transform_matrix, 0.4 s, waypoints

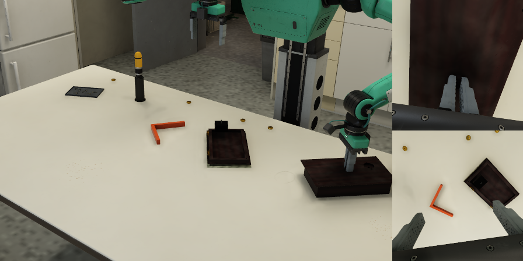R 404 -128 358, 0 0 -100, 0 100 0, 110. L 442 446 66, 0 0 -100, -73 -68 0, 7. Base. Camera 1791 862 860, -71 -53 -45, -60 80 1
right matrix: -1.000 -0.001 -0.005 0.404 -0.001 1.000 -0.004 -0.128 0.005 -0.004 -1.000 0.358; gripper: 0.110
left matrix: 0.681 -0.732 0.001 0.442 -0.732 -0.681 -0.002 0.446 0.002 0.001 -1.000 0.066; gripper: 0.007
base: 0.000 0.000 0.000

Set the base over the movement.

right matrix: -1.000 -0.002 -0.004 0.408 -0.001 1.000 -0.004 -0.133 0.004 -0.004 -1.000 0.351
left matrix: 0.681 -0.732 0.010 0.441 -0.732 -0.681 -0.006 0.445 0.011 -0.003 -1.000 0.078; gripper: 0.000
